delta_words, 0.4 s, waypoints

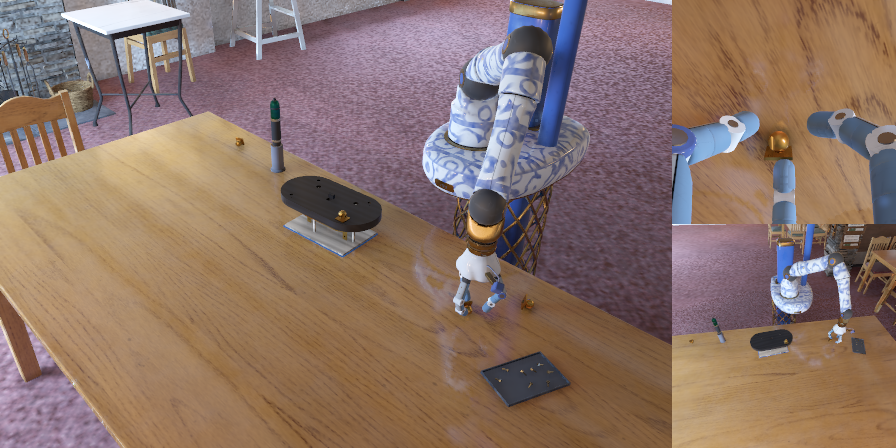R 300 882 1046, 0 100 0, -96 0 29, 42, tips 0 -30 146, 25 14 146, -24 14 146. Base. Camera 933, 0 54 84, 100 0 0

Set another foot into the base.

R right 6 down 17 away 3 tipaway 0 close 23t500510498i489494497m511494497
